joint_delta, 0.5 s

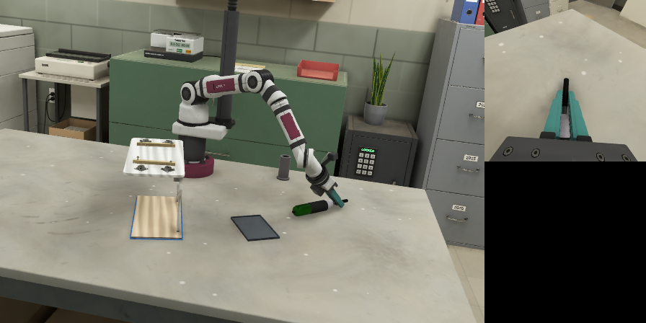R joints -58 66 73 49 58 40, 137 541 17, -50 50 -71, 71 70 0, 11. Camera 1778 473 669, -94 -15 -32, -19 98 9

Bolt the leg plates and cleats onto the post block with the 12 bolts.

R500503499503499498537
